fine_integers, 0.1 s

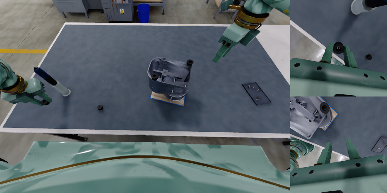R 472 -281 1051, 0 0 -100, 64 -77 0, 38. L 337 468 895, 0 2 -100, 52 -86 -1, 28. Base. Head 1 62. Camera 130 2 1355, 46 1 -89, 2 -100 0
47189,-28108,105064,-29519,-10749,34,3826,33700,46837,89490,-30095,-8385,-117,2809,0,0,0,204,10870

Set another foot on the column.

47188,-28130,105073,-29522,-10750,28,3826,35418,42593,92347,-29727,-10131,-28,128,-2,0,1,203,10870
